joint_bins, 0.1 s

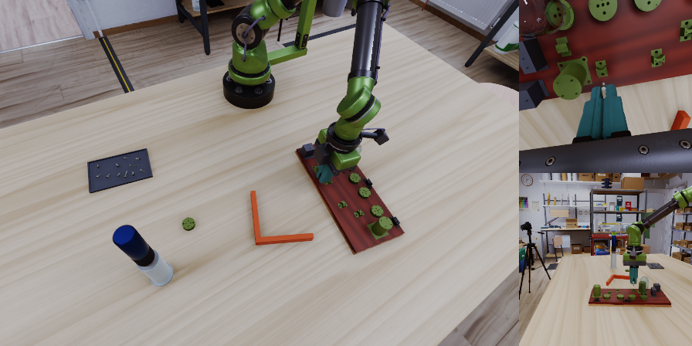R joints -38 42 -56 106 25 65 47, 414 -26 58, 0 -1 -100, 98 -19 0, 5. Camera 622 -380 588, -45 34 -83, 52 85 7

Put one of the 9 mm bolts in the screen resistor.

129 129 129 127 129 128 127 16
